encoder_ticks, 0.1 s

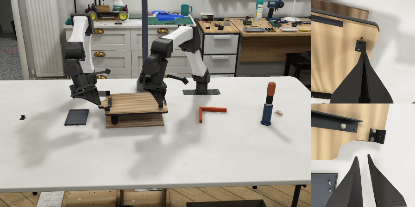R joints -2 1 113 44 69 64, 399 -216 114, 36 34 -87, 79 38 48, 14. L joints 35 35 59 77 80 -50, 415 56 116, 3 -23 -97, 100 7 1, 0. Camera 1876 -40 835, -90 5 -44, 5 100 0
2022,2054,3338,2549,2836,2777,14,2447,2444,2721,2923,2961,1478,0

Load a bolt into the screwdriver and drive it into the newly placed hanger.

1997,2094,3321,2588,2918,2831,14,2447,2444,2721,2923,2965,1471,0
